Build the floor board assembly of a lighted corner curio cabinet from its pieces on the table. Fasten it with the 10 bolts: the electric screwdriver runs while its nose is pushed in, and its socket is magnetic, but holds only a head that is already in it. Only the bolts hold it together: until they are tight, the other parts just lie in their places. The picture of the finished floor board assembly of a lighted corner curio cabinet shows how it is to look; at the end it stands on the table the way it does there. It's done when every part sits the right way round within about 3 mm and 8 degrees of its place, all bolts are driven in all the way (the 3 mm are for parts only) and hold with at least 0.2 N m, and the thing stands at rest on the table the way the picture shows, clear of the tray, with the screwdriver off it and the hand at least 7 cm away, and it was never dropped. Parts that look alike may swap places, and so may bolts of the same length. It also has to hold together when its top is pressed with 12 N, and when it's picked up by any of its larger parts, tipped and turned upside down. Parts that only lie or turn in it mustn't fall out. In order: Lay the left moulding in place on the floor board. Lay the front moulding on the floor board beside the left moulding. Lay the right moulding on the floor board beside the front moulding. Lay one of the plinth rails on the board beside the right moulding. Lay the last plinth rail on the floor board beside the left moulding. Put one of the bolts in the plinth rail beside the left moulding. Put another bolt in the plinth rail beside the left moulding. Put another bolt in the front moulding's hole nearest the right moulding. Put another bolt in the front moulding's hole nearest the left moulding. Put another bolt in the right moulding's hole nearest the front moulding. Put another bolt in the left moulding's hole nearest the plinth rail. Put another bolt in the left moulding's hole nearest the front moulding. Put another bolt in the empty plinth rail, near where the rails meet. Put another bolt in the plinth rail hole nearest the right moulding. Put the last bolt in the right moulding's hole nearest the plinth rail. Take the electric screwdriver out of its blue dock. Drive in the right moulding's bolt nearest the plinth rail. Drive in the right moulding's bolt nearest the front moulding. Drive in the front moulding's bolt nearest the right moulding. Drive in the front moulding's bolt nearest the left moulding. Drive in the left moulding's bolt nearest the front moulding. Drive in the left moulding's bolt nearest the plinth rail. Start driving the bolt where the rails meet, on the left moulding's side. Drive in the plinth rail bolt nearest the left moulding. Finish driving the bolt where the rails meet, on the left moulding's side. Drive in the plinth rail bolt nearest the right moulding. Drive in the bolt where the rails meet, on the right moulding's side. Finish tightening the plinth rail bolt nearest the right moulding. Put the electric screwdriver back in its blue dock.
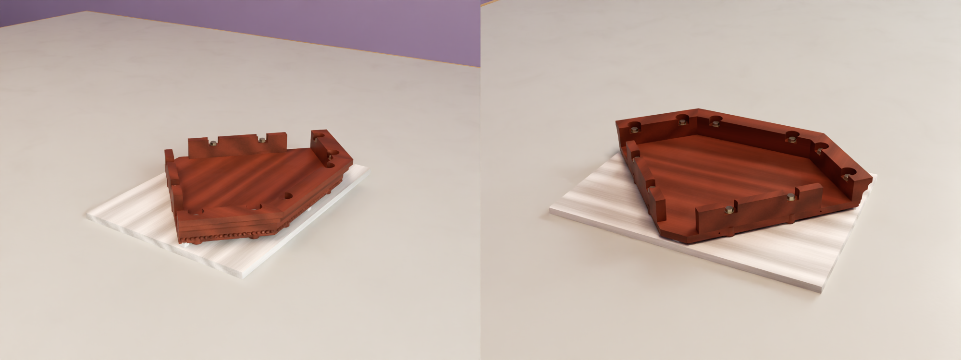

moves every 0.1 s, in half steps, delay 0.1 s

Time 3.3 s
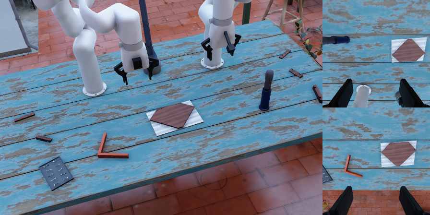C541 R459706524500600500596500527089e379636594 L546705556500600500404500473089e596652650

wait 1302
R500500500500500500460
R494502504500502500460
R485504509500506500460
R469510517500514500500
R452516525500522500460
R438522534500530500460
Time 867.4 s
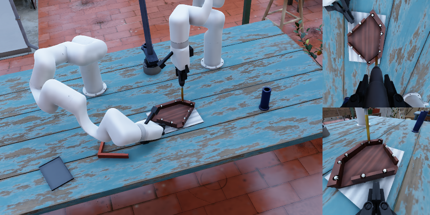C541 R479770521556552565576500435000e364694535 L504730560501600500457501590033e553635649

hold
hold
hold
hold
L500500500
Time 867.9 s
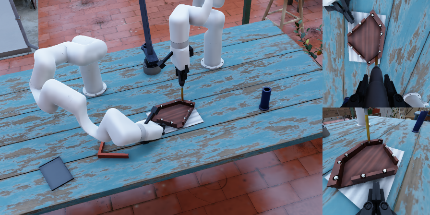C541 R479770521556552565576500435000e364694535 L504730560501600500457501590033e553635649

L499502502
L501504503
L501508503
L501510503
L501512503
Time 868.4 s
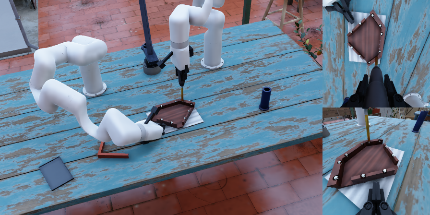C541 R479770521556552565576500435000e364694535 L504730561501600499457501590033e553635650

L501512503
L501514503
hold
L501512503
hold
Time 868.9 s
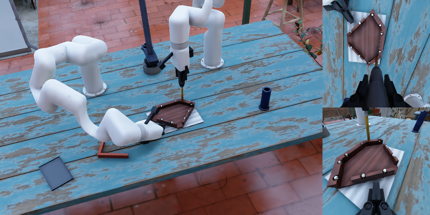C541 R479770521556552565576500435000e364694535 L504731561501600499457501590033e553635649

hold
hold
hold
hold
hold
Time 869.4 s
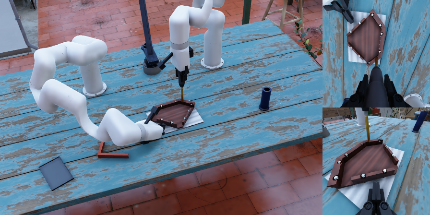C541 R479770521556552565576500435000e364694535 L504731561501600499457501590033e553635649

hold
hold
hold
hold
L501510503
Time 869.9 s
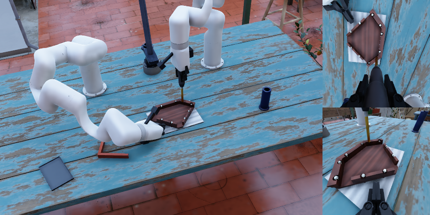C541 R479770521556552565576500435000e364694535 L504731561501600499457501590033e553635649

hold
hold
hold
L501510503
hold
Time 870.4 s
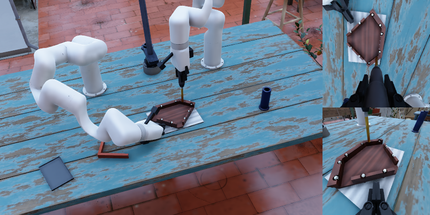C541 R479770521556552565576500435000e364694535 L504731561501600499457501590033e552635649

hold
hold
hold
hold
hold
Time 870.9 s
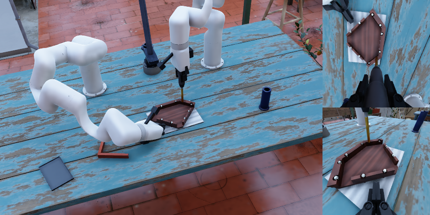C541 R479770521556552565576500435000e364694535 L504731561501600499457501590033e552635649

hold
L501510503e488500503
hold
hold
hold
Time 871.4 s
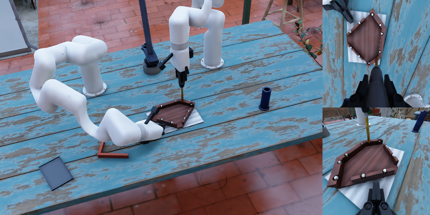C541 R479770521556552565576500435000e364694535 L504732561501600499457501590033e551635650

hold
hold
L501510503
hold
hold
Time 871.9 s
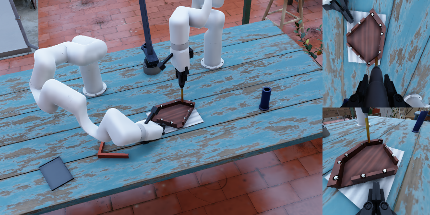C541 R479770521556552565576500435000e364694535 L504732561501600499457501590033e551635650

hold
L503510503
hold
hold
hold
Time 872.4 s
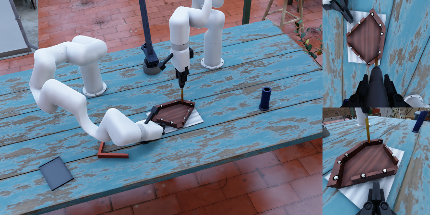C541 R479770521556552565576500435000e364694535 L504732561500600499457501590033e551635650

L501510503
hold
hold
hold
hold
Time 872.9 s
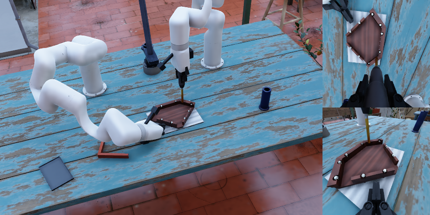C541 R479770521556552565576500435000e364694535 L504732561500600499457501590033e551635650

L501510503
hold
hold
hold
hold
